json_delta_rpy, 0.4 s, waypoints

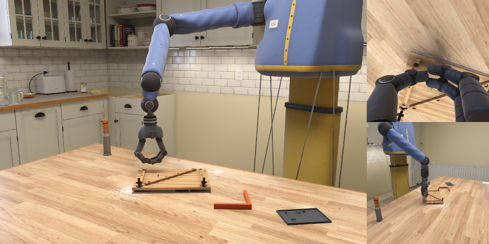R 844 -111 66, 0 0 -100, -95 30 0, 0, tips 0 -10 158, 15 8 160, -15 6 160. Base. Camera 1505 1152 523, -54 -82 -19, -83 55 0

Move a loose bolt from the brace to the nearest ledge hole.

{"arm": {"position": {"x": 11.8, "y": -13.5, "z": 4.3}, "rotation": {"roll": 0.0, "pitch": -0.3, "yaw": 31.7}, "thumb": {"thumb_x": 0.0, "thumb_y": 1.4, "thumb_z": -0.6}, "index": {"index_x": 0.0, "index_y": -2.5, "index_z": -0.9}, "middle": {"middle_x": 0.0, "middle_y": -0.2, "middle_z": 0.0}}}
